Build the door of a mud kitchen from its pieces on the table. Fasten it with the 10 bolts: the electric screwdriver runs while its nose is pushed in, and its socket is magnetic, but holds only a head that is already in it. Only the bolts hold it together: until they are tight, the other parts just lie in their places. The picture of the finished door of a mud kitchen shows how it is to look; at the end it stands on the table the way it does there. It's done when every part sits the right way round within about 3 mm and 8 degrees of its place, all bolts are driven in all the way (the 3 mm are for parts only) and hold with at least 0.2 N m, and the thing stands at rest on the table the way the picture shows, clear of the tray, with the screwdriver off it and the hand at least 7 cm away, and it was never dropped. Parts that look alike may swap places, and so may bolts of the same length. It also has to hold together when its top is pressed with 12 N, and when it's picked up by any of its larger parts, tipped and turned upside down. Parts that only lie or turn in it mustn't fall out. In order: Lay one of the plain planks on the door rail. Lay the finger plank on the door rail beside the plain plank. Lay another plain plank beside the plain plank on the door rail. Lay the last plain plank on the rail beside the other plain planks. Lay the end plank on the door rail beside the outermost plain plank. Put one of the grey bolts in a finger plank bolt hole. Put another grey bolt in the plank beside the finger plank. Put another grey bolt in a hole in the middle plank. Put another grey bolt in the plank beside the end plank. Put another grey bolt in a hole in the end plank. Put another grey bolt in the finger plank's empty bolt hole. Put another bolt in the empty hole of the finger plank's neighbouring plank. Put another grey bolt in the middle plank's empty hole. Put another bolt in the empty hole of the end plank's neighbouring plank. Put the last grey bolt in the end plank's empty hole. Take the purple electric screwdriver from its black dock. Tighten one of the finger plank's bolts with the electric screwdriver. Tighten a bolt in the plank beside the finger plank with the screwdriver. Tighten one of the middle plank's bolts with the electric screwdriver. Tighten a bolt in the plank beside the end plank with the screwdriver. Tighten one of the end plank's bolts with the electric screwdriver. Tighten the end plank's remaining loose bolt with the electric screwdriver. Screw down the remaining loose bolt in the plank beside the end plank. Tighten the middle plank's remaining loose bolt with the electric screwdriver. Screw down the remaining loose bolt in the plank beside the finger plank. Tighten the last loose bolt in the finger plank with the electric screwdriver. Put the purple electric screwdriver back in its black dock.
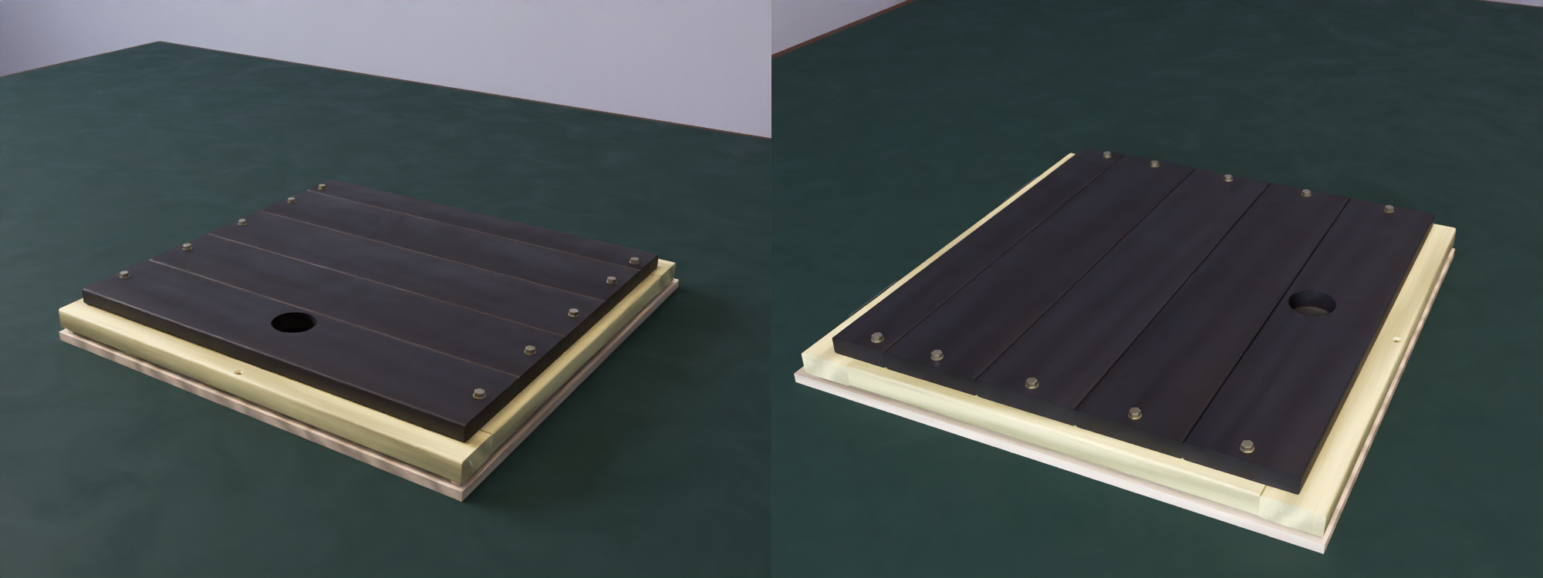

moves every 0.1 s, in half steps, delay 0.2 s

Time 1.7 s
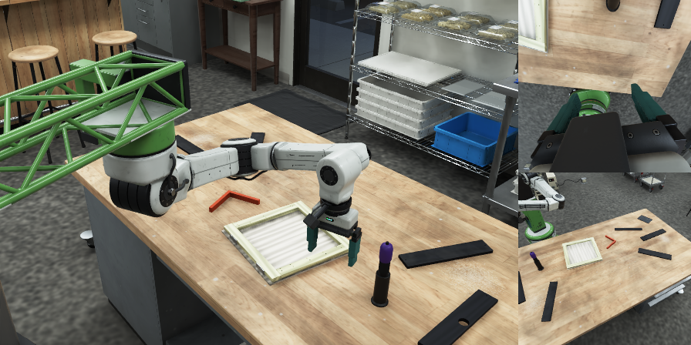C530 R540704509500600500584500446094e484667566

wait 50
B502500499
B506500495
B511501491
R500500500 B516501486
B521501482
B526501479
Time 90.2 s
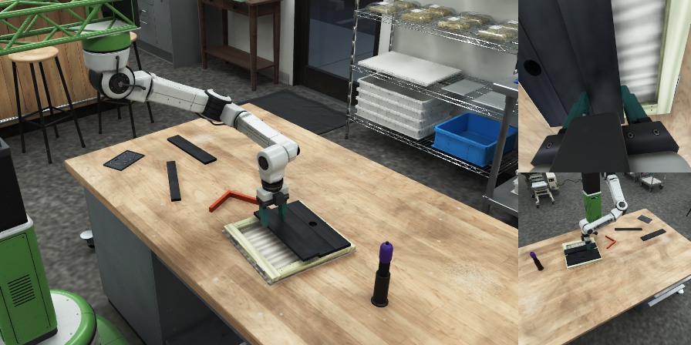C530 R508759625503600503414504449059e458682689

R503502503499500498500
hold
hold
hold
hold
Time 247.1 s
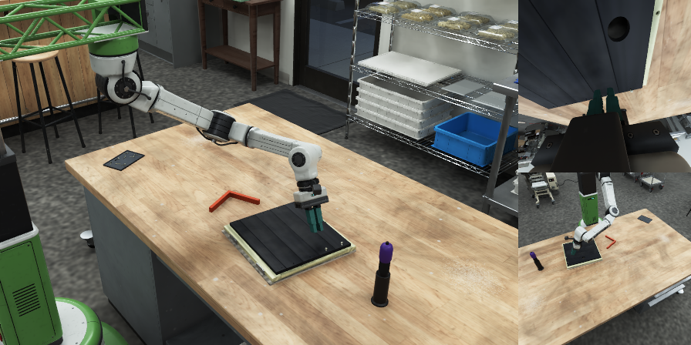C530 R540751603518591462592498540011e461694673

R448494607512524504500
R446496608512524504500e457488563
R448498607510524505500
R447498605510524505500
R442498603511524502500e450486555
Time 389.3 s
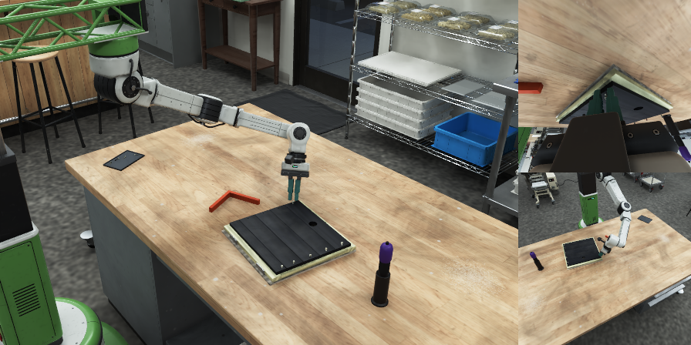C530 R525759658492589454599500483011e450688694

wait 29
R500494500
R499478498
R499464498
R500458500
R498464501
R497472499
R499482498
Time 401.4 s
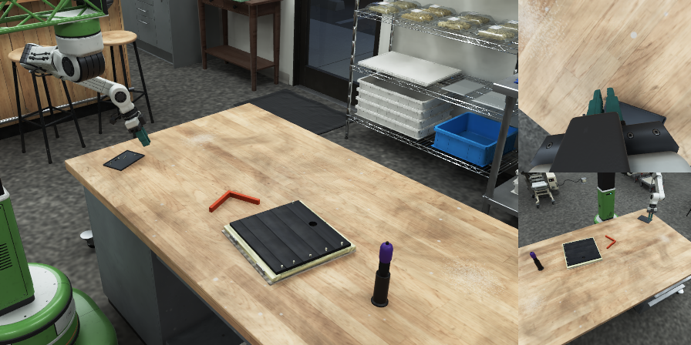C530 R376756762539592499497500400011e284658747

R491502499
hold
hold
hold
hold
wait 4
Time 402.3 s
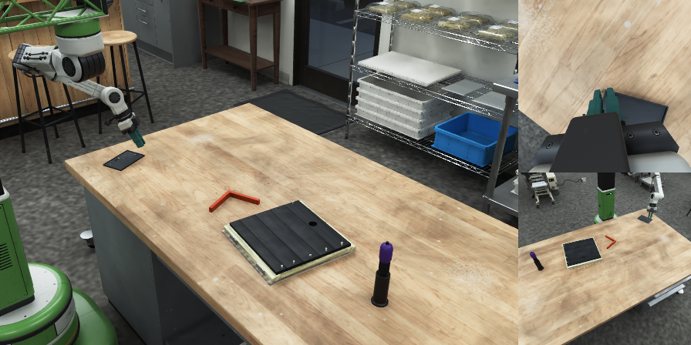C530 R373757761540591498493500400011e282658745

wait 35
R499500498500500496500
R496504500500500489500
R491508499499498481500
R489512500498498473500
R487516499498498467500
R485516501497496465500
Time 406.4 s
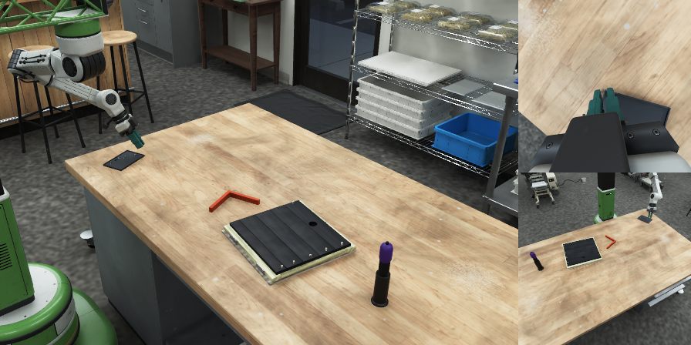C530 R371758761552586497494500400011e276665735

R485514501499496464500
R488512502500498466500
R490512502500498470500
R491510499499498475500
R493508498499498481500
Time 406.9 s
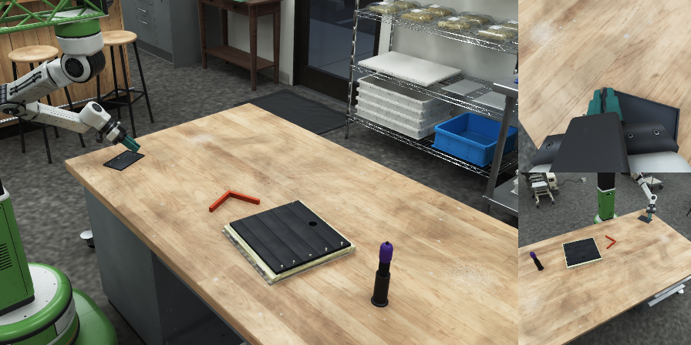C530 R368762762574568498497500400011e273684711

R496510500500500489500
R500512500500500494500
R500514500e506510498
R500512500
hold
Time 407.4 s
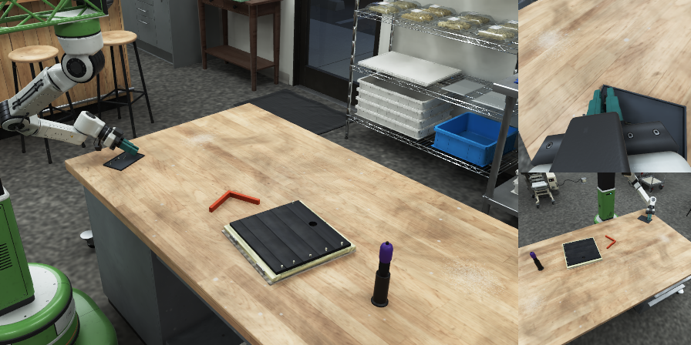C530 R367765761582557498498500400011e277696700

hold
R499502498500500500489
hold
hold
hold
hold
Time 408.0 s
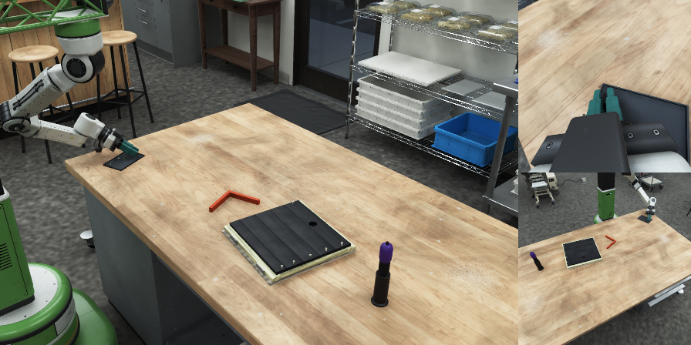C530 R367766761582557498498500400011e278696700

hold
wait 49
R501492497
R500470496501502502500
R510450488501506504500
R530446472503516509500e475448537
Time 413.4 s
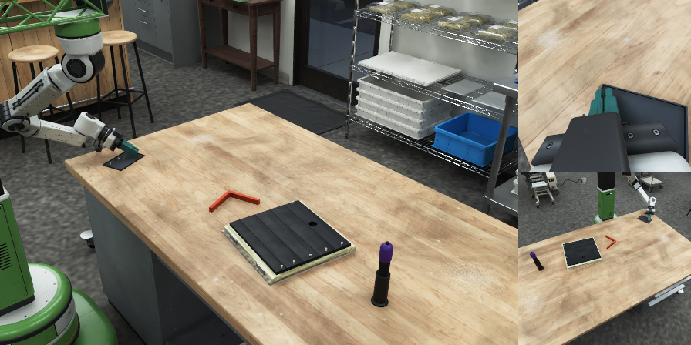C530 R367764761582557498498500400006e277696700

R550456456505526513500
R558470444506530515500
R563480440506532517500e507450593
R563484440507534519500
R561486441507534519500
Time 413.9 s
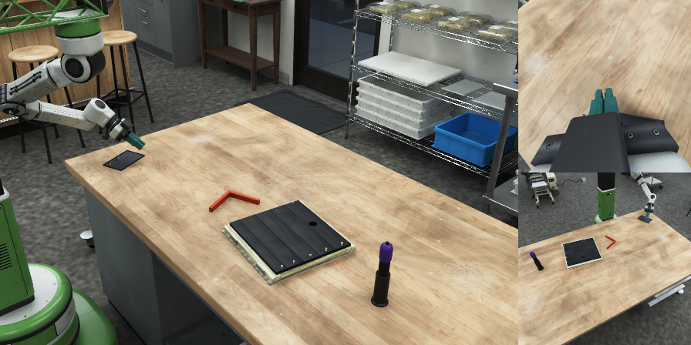C530 R377754751574566486479503402006e273684711

R561486441507534519500
R564488442507534519500e572460625
R562490443508532516500
R559494442510532515500
R558494444512534515500
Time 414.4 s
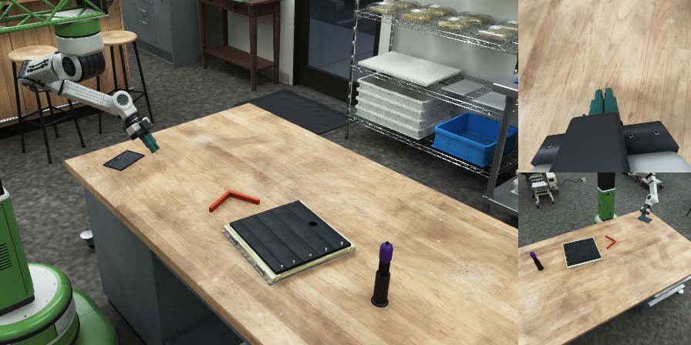C530 R394750736554579471449503414006e284672742

R561494445512534515500
R561494447514532514500
R563498446514532514500
R563498445516534513500e650504553
R563498445517534511500
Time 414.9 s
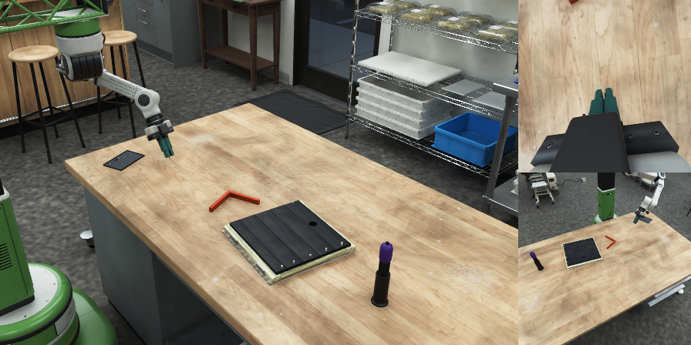C530 R412749720532589467424503436006e321670768

R561498447517532511500
R561502447517532511500
R563504446518534508500
R565502446517534506500
R564500448519532506500e645490471
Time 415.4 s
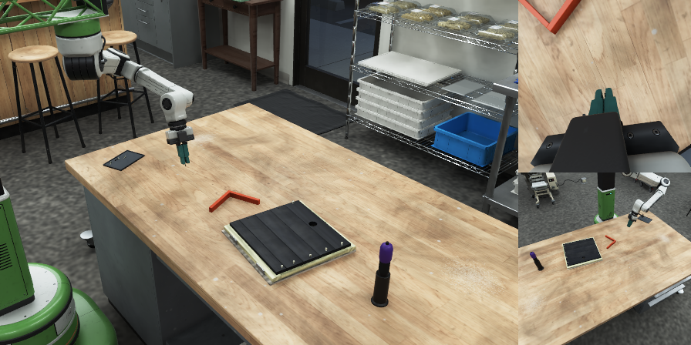C530 R427749707515595474409503460006e354671774

R564500448518532504500
R567500450518532502500
R567498451520534501500
R565496450520534501500e617478437
R564498448519532499500
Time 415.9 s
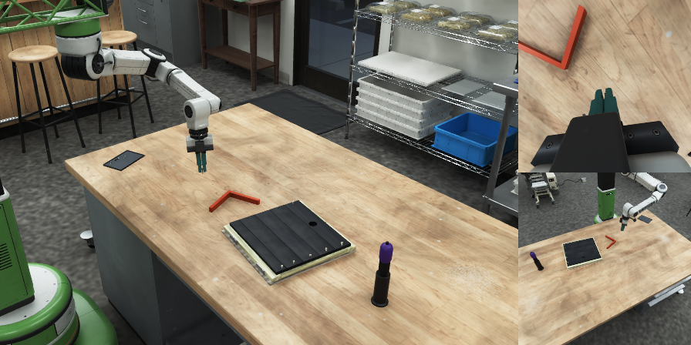C530 R446749692504599489400503493006e397669762

R566500448520532497500
R570500446520534497500
R571500446520534497500
R570502446519532495500e574482413
R570500448518532491500
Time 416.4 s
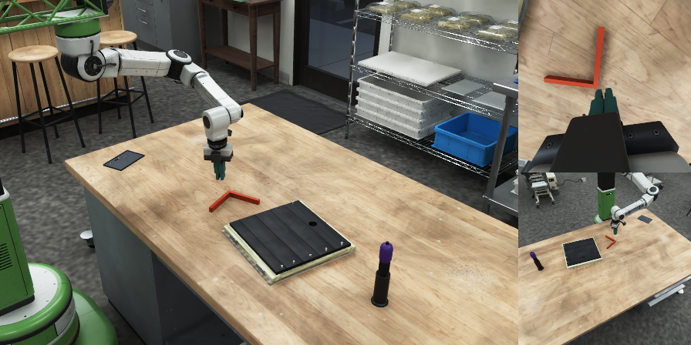C530 R463749679504600504402503521006e418665747

R571498450516534492500
R570498453516534492500
R571498450517532489500e541486416
R571500446517532487500
R571500446517534487500
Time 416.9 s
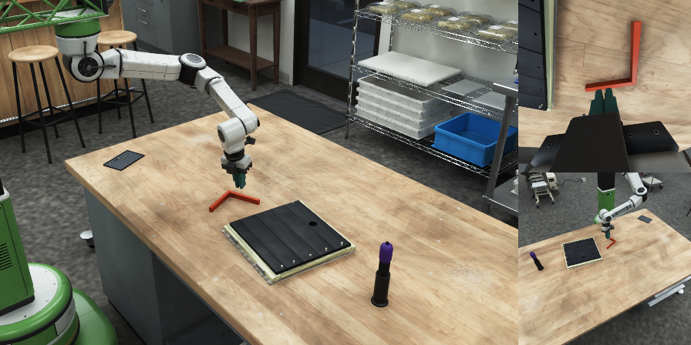C530 R483749664515597519415502552006e437661719

R570500448515534488500
R568498449514532486500e520494422
R565500450514530486500
R556504456513528489500
R544518469510522492500
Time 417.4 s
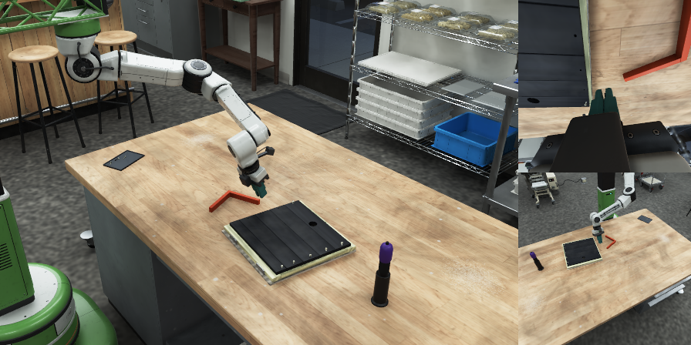C530 R500750651530592526432502573006e442660702

R529526481506514493500
R514528493
R504520499
R500510500
hold
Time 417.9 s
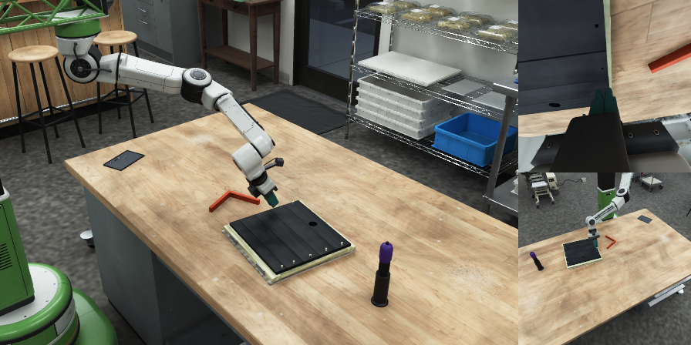C530 R509755645538588527443500582006e443664689

hold
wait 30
R503500501
R506502504
R507504506
R507506506
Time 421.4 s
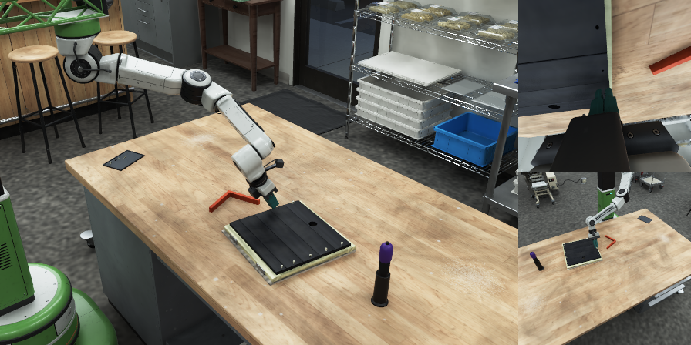C530 R509756645539588527443500582006e442665688

R504506505
R503506501500502500500
R503506501
R500508500
R500506500
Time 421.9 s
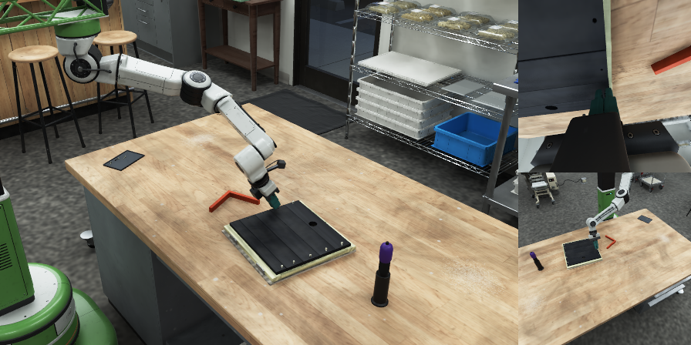C530 R510757646539588527443500582006e442666688

R501504502
R501504502
R500500500
hold
hold
